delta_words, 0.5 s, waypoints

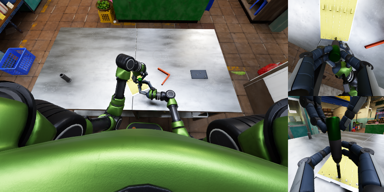R -24 692 365, -73 -2 68, 68 -2 73, 23, tips 0 -20 144, 12 20 146, -12 20 146. L -28 633 372, 1 100 0, 89 -1 46, 18, tips 0 17 143, 12 -17 145, -12 -20 145. Base. Camera 1577, 0 93 36, 100 0 0

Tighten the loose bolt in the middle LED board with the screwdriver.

R down 6 tipaway 0 close 15t500517494i500485494m500484494 L down 5 away 1 tipaway 0 close 15t500475488i500519492m500527487 B500500500
